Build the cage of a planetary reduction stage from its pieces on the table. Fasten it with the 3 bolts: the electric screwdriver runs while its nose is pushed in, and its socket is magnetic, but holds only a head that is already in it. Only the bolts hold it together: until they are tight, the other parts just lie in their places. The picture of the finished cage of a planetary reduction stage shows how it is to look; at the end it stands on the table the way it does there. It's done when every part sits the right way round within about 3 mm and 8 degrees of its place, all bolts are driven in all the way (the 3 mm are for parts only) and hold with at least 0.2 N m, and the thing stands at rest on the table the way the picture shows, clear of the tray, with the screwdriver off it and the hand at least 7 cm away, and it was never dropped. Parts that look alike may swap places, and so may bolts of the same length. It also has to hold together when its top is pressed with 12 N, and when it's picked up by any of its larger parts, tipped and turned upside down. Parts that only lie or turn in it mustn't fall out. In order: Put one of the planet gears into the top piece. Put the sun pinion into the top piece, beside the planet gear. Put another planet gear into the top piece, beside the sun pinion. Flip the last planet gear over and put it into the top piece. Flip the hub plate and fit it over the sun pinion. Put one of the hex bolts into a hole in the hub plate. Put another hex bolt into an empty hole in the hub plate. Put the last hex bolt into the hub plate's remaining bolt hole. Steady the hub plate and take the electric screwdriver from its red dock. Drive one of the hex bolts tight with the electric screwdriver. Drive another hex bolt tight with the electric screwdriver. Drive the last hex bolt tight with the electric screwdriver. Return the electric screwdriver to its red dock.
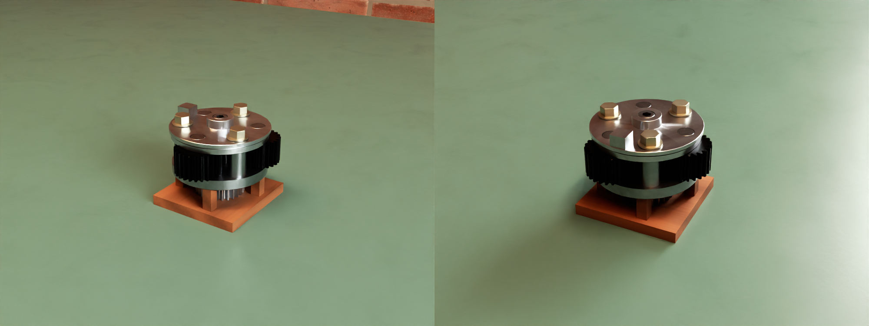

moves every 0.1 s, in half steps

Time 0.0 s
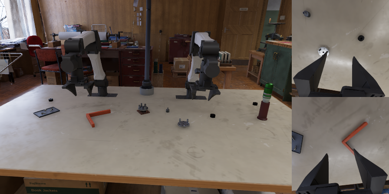C520 R418590499500600500600500490075 L566591484499600499600501491075

hold
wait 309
R498500502500500500469 L502500502500500500469
R491494509500504500500 L512498505498498500500
R477488520500508500500 L525500512494496500500
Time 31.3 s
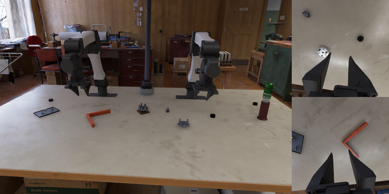C520 R416589500500600500599500489044 L567591485499600499600500492044

R453484540500518500500 L550518524490492501500
R432486559500526500500 L569538533486488501500
R419492572500532500500 L573556537484486501500
R416500577500536500500 L565560531482488501500
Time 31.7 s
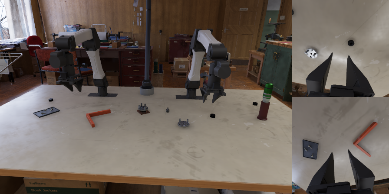C520 R404587510500600500596500472044 L579598491500600490600500500044

R414506577500540500500 L550558524486492499500
R416510577500540500500 L535550517488496499500
R415514575500542500500 L523538510
R415516575500542500500 L513524507494500500500
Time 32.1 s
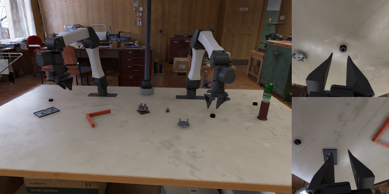C520 R387590525500600500584500446044 L586607494501599484600500504044

R417520572498542500500 L506512502
R419522572498542500500
R419526572500542498500
R415530573500542498500
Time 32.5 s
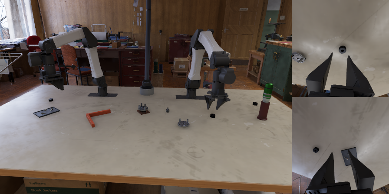C520 R372594538500600500566500425044 L586608494501599483600500504044

R417536570500540498500
R419540570500538500500
R427542564500534500500
R432542557500530500500
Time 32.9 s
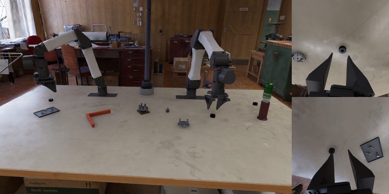C520 R357601551502600499548498412044 L586608494501599483600500504044

R443540546500522498500
R457536537500516500500
R470528524500510500500
R479518516498506500500
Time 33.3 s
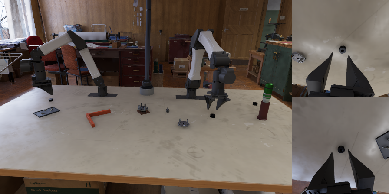C520 R349607557500600500536500407044 L586608494501599483600500504044

hold
R496504502
R498502500500500500500
hold
hold
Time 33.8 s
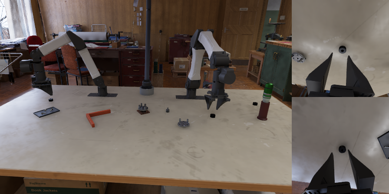C520 R349608558500600500535500406044 L586608494501599483600500504044

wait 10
L500504500500500500494
L502512500498500498500
L506522498498500496500
L510530495496500494500
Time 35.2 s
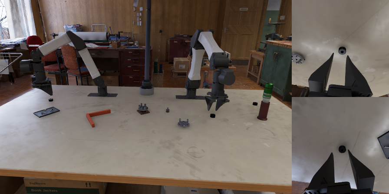C520 R349608558500600500535500406044 L586610494502598482600499504038

L510534495
L506532498498502496500
L502526500
L502518500
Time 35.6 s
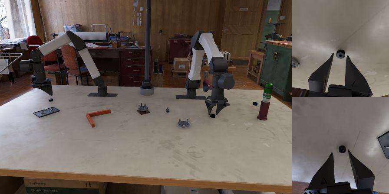C520 R349608558500600500535500406044 L587616494504598481600497504038

L502512500
hold
hold
L502502500500500498495
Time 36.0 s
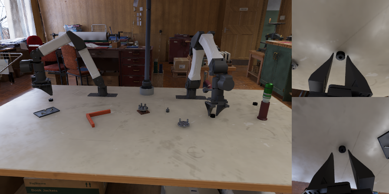C520 R349608558500600500535500406044 L587617494504598481600497504038

hold
L502502500500500500495
hold
L500500500500500500495
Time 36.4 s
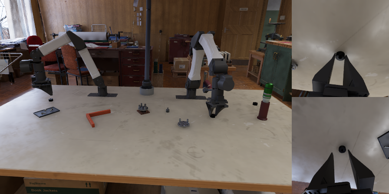C520 R349608558500600500535500406044 L588617494504598481600497504028

hold
L500500500500500500495
hold
L500500500500500500495
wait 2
L500496500
L500490500
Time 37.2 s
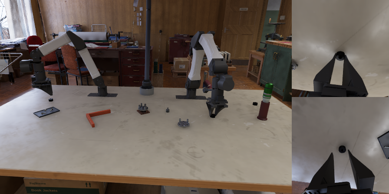C520 R349608558500600500535500406044 L587617494504598481600497504025

L500474500
L498458500
L498456500
L500464502
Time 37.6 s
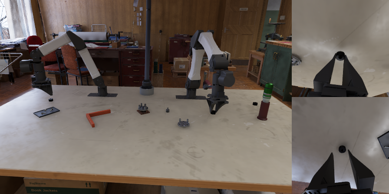C520 R349608558500600500535500406044 L587611494504598481600497504025

L500478502
hold
hold
hold
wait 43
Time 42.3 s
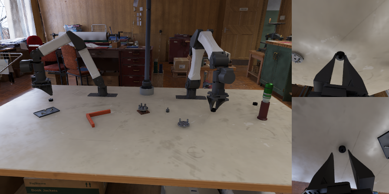C520 R349608558500600500535500406044 L587609494504598481600497504025

hold
L496494500500502498500
L486486503498504498500
L468478506496510498500
L441468512494520500500
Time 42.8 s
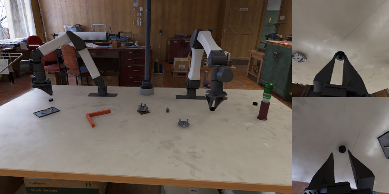C520 R349608558500600500535500406044 L585606494504598479600496500025

L419462520492528501500
L408462525490532499500
L402468525490536501500
L400476526490536501500
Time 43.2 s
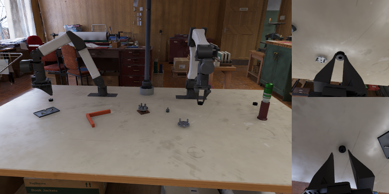C520 R349608558500600500535500406044 L568600498498596473598496480025

L400480526490536503500
L400482528490538503500
L400482526488538503500
L397484524488538505500
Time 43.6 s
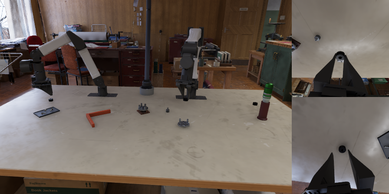C520 R349608558500600500535500406044 L549596503489594468590495456025

L397488524490536505500
L395492524490534507500
L394494524490532507500
L395496524490532507500
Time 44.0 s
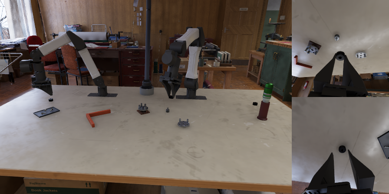C520 R349608558500600500535500406044 L529595508478592467577496437025

L395498524491530509500
L395502524493528509500
L395508524493524509500
L401510521493522509500
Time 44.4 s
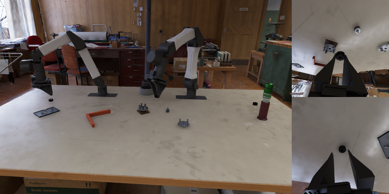C520 R349608558500600500535500406044 L510595513467589468564496423025

L413512519495518508500
L429514513495514508500
L445516510496508506500
L462514507498506504500
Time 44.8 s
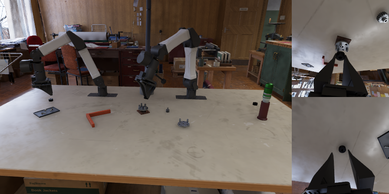C520 R349608558500600500535500406044 L496598516460586469556496417025

L476508502
L488504499498500502500
hold
L496500498
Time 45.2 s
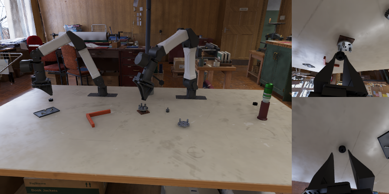C520 R349608558500600500535500406044 L493599516459586469555496416025

hold
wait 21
L494502498
L492506499498498504500
L488512497498496506500
